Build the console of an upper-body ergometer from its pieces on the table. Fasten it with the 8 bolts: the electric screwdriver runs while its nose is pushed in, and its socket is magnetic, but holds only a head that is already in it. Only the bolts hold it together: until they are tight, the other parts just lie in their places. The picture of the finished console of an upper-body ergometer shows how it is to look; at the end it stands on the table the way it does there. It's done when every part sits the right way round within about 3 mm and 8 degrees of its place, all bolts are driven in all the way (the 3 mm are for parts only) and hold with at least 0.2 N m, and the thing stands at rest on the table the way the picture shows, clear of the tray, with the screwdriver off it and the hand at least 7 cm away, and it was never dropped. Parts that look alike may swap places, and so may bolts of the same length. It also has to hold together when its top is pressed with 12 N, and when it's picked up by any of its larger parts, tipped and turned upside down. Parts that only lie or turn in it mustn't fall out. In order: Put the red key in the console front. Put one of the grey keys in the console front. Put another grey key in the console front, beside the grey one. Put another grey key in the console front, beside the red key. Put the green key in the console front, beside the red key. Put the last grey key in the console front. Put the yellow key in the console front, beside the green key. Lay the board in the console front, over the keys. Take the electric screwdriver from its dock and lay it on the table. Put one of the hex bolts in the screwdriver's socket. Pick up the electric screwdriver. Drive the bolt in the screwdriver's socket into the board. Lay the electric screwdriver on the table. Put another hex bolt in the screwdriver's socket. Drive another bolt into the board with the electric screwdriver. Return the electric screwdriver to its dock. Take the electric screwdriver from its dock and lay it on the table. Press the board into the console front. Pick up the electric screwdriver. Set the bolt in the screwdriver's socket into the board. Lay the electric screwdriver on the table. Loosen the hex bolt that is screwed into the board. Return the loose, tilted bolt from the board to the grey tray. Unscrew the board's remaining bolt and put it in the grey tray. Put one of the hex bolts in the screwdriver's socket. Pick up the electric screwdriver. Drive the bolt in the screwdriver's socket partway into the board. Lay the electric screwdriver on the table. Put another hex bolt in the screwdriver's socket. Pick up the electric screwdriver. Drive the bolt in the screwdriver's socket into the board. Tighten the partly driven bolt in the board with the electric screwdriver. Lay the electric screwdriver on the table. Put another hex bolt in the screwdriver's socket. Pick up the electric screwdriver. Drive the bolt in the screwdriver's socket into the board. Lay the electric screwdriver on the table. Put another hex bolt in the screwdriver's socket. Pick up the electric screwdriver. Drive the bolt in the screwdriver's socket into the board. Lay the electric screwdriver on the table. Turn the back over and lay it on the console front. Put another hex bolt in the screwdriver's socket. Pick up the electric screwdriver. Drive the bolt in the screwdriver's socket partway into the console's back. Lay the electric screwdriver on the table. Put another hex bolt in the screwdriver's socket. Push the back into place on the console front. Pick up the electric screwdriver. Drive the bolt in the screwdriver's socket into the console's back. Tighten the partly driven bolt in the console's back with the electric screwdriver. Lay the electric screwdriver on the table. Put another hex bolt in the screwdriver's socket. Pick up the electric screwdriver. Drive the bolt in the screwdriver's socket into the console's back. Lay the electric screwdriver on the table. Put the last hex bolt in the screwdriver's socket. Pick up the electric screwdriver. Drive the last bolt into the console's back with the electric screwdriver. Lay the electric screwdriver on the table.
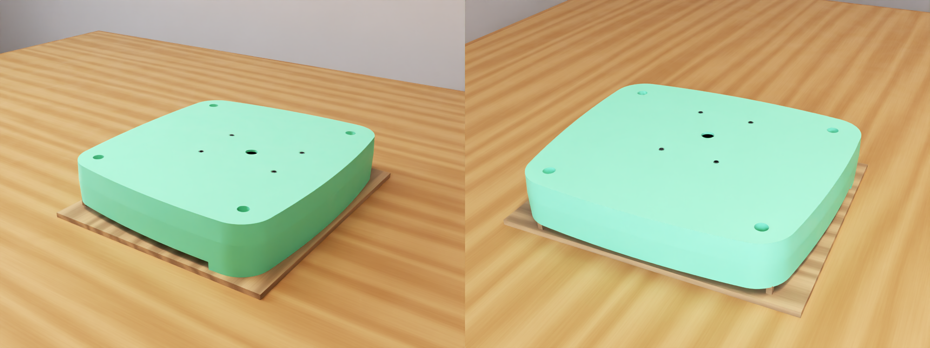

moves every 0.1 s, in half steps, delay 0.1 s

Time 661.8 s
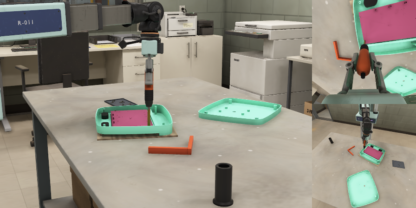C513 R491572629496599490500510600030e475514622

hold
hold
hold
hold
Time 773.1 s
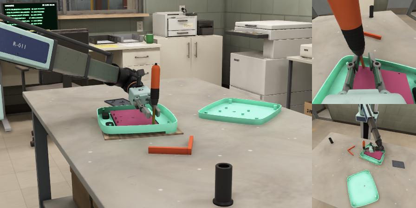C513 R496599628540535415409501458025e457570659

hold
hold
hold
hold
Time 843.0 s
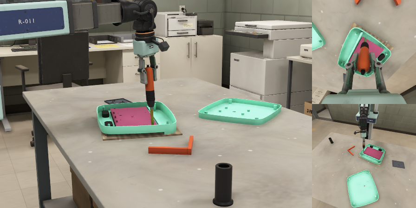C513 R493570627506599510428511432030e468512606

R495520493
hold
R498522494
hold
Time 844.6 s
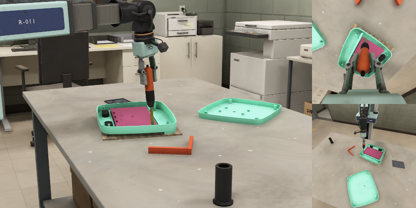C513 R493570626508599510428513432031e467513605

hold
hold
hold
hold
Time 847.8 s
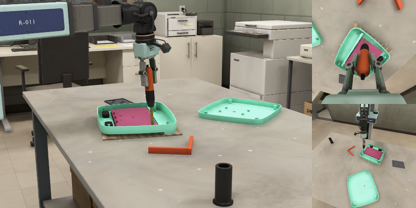C513 R493572627507600507434510426030e468514607

R498514505499474503500
R498514505499472503500
R500512504498472505500
R500514504498472505500
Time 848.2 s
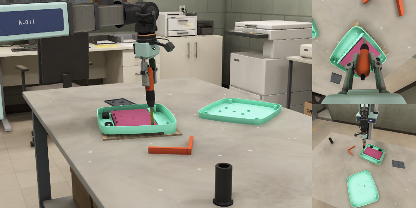C513 R494572628505600504447506416030e470514610

R500514504498470505500
R500514504498470505500
R500514504498470505500
R500514506496470506500
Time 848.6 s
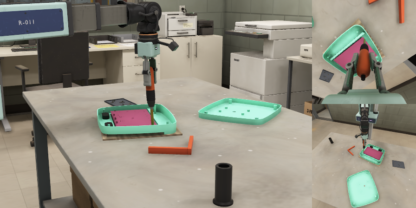C513 R494572629502600501460502409030e472514613

R500514506495470504500
R500516506493470505500
R500514504495472504500
R502514506493472505500
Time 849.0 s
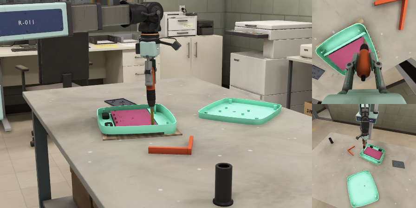C513 R494573631501600496478496402029e474514616

R502514506493474505500
R502514506493476505500
R502514506493478503500
R501516504493480503500
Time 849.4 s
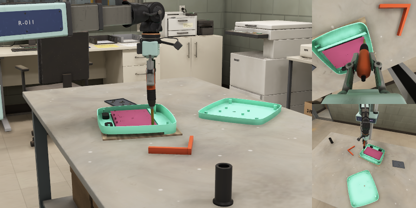C513 R495573632500600493493493400029e475514619

R502516506493482503500
R501514504494486502500
hold
hold
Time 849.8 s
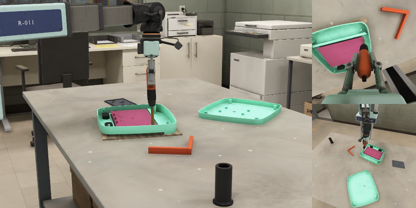C513 R495573633499599489502489401030e476515622

R502516499
hold
hold
hold
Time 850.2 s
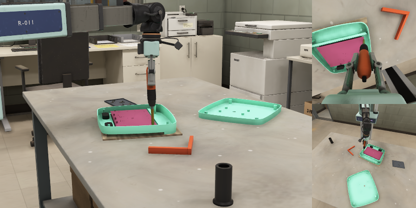C513 R495573632500599489504489401029e476515622

hold
hold
R500514500
hold
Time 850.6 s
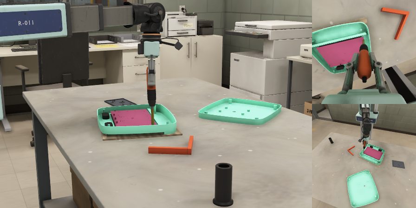C513 R495573632500599489504489401030e476515622

hold
hold
R500512500501498502500
hold
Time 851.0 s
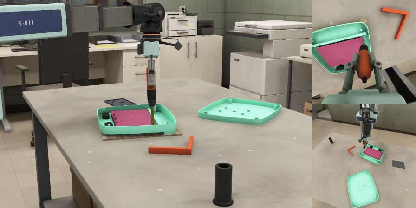C513 R495574633500599488504488401029e476515622

R500512500
hold
hold
R500512500
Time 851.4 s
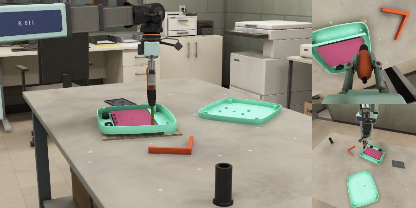C513 R495574632500599488505488401029e476515622

hold
hold
hold
hold
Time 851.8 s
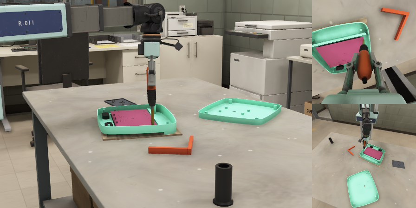C513 R495574632500599489505489401029e476515622

hold
hold
hold
hold
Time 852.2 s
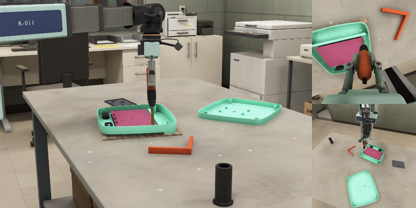C513 R495574632500599488505488401030e476515622

hold
hold
hold
hold
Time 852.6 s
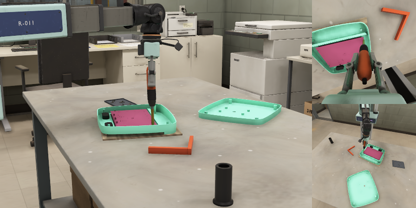C513 R495574632500599489505489401029e476515622

hold
hold
hold
hold
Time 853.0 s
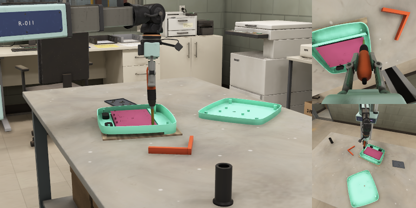C513 R495574632499599489505489401030e476515622

R500508500
hold
hold
hold
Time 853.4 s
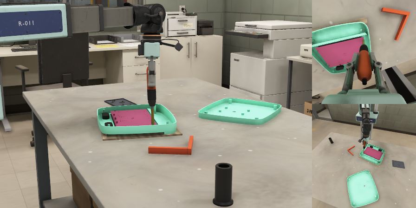C513 R495574632499599489505489401029e476515622

hold
hold
hold
hold
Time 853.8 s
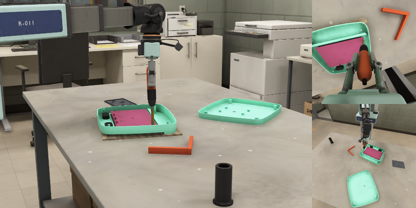C513 R495574632500599489505489401029e476515622

hold
R499510503
R500516504500500500500
R500520504
